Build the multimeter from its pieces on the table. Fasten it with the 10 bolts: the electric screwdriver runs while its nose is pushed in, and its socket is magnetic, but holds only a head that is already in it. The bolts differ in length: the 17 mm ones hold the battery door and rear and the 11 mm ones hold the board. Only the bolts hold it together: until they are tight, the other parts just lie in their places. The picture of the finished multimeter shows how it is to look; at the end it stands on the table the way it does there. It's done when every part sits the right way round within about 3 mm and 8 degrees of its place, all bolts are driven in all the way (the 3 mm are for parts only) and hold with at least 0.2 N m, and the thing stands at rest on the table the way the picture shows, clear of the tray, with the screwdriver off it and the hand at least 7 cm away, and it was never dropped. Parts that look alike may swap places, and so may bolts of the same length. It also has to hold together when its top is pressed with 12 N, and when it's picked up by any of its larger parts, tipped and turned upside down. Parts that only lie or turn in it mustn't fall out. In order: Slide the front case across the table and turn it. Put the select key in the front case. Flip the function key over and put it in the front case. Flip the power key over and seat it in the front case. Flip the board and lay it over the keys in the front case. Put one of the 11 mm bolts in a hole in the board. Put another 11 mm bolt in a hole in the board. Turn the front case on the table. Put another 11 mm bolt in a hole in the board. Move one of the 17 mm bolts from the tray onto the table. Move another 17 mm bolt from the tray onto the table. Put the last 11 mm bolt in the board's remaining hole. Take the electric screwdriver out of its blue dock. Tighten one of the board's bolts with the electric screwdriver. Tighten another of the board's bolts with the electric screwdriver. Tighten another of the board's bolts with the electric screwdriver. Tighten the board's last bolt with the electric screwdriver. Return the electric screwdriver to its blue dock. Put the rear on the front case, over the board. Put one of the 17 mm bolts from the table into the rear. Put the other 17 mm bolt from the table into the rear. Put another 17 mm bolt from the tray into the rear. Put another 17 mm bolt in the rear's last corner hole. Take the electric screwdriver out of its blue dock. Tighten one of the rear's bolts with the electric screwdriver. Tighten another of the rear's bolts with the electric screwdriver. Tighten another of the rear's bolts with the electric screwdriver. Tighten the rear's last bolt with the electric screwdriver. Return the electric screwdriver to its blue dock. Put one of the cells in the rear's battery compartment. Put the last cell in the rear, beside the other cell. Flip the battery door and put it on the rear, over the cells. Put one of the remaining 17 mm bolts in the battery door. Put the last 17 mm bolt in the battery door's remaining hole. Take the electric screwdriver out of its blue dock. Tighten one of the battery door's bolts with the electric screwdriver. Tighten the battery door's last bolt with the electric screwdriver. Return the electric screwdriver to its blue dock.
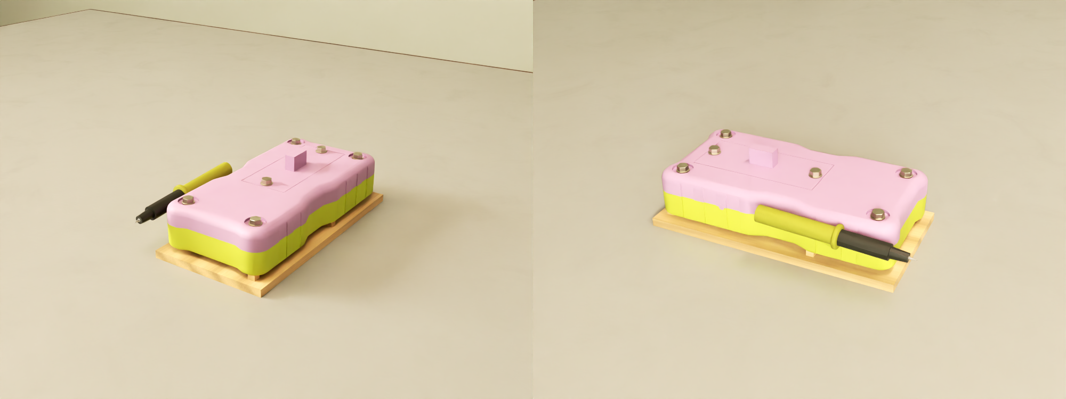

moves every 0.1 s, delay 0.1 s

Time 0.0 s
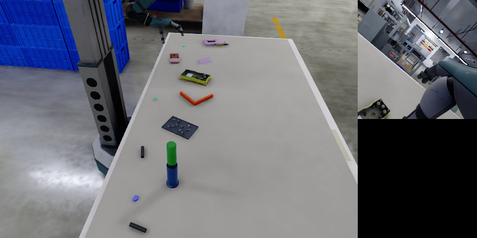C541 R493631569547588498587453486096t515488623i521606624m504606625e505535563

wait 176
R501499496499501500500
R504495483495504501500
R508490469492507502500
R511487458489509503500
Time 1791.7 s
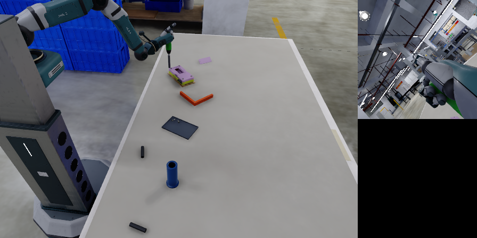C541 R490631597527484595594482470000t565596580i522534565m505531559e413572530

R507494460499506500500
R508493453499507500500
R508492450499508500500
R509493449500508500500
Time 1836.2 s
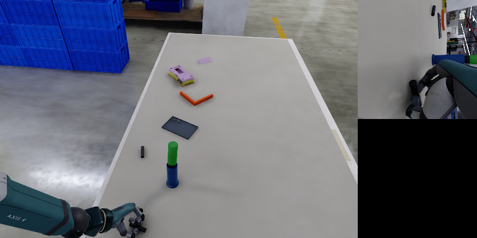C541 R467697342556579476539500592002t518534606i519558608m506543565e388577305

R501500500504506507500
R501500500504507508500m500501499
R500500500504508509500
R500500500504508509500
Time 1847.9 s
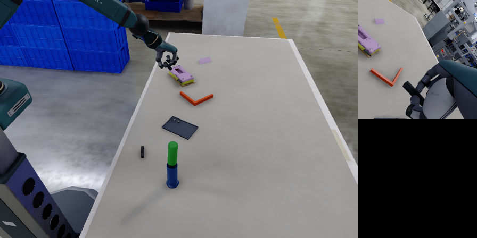C541 R489631491504600494589499546002t518534606i519557608m506545563e395531449

B571500500
B568500500
B565500500
B562500501
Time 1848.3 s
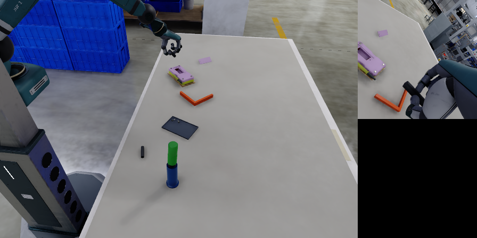C541 R494631520504600494589499546002t518534606i519557608m506545563e399531478

B559500501
B556500500
B552500500
B547500500
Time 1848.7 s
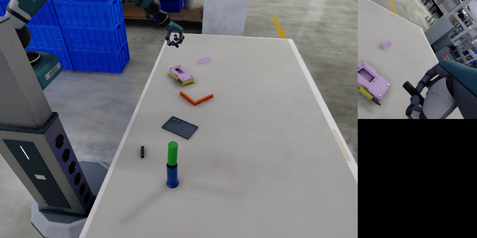C541 R497631545504600494589499546002t518534606i519557608m506545563e403531503

B543500500
B539500500
B535500500
B530500500
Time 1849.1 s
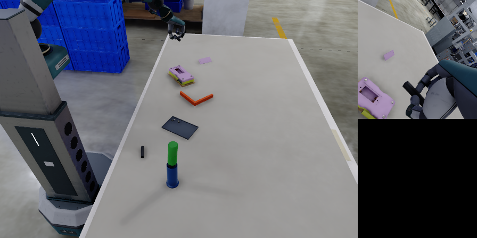C541 R500631563504600494589499546002t518534606i519557608m506545563e405531521

B525500500
R500499500 B520500500
B515500500
B509500500
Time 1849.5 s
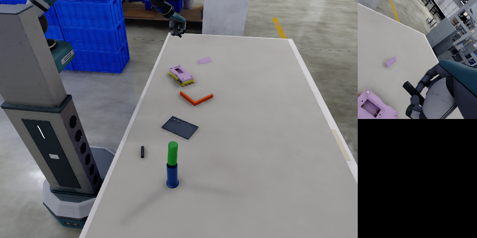C541 R501631574504600494589499546002t518534606i519557608m506545563e407531532

B504500500
hold
hold
hold
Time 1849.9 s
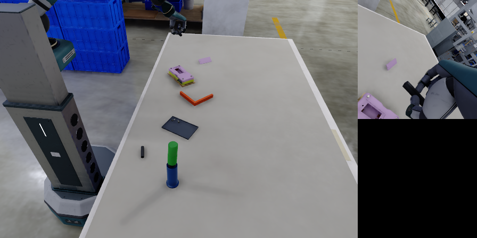C541 R502631576504600494589499546002t518534606i519557608m506545563e407531534

hold
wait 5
Rt501505498
R500502500
R500514500
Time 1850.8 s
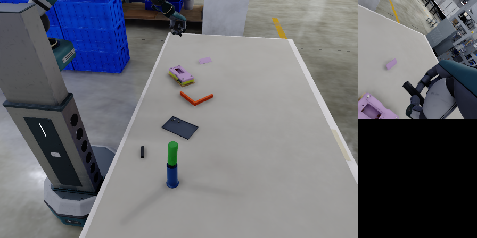C541 R502631576504600494589499546002t519534606i519557608m506545563e407531534

R501530501
R502544502
R503551502
R502554501
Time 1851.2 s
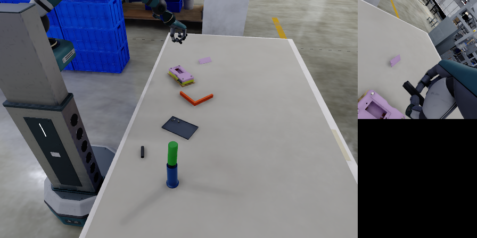C541 R502645577503600494589500546002t519534606i519557608m506545563e411536536

R502555501
R502555501
R503553502
R502547501501501500500
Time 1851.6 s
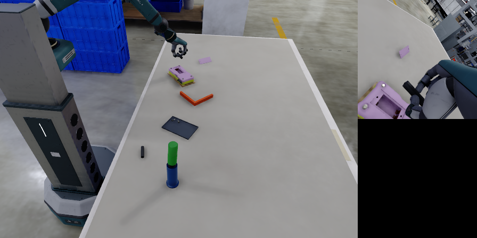C541 R503668577503600494589500546002t519534606i519557608m506545563e420550539

R501538501
R500522500t500505498
R500508500
hold
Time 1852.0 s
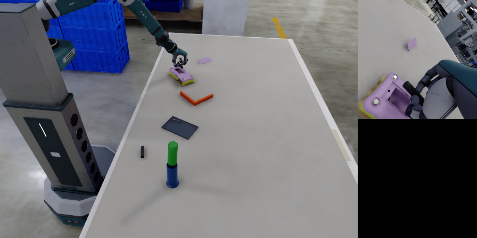C541 R504681578503600495589500546002t519534606i519557608m506545563e424562541

hold
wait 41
Rt499505498
hold
hold
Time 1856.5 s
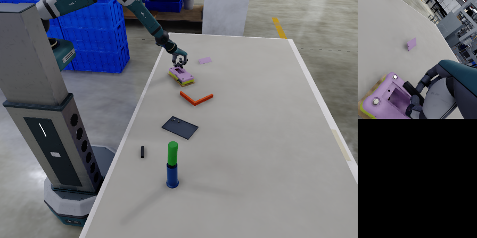C541 R504681578503600495589499546002t519534606i519557608m506545563e424562541

hold
hold
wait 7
R500504500499499499500
R500509499499498499500
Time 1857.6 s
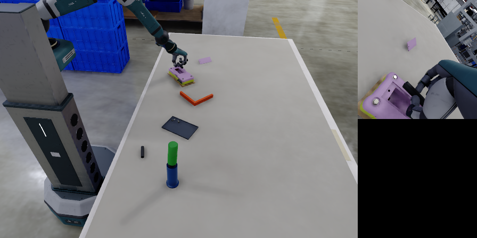C541 R504681578503600495589499546002t518534606i519557608m506545563e424562541

R500512498498498499500t501505497
R500512498498498499500
R500508499499498499500
Rt500504498
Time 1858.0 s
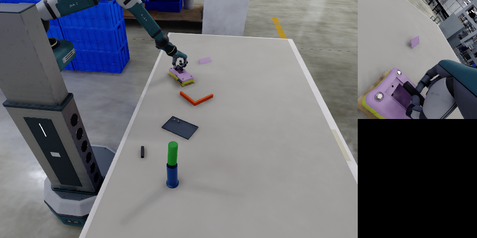C541 R504685577505600493588499548002t518534606i519557608m506545563e425565542

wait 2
R500500500
R500501500
R500502500
R500503500
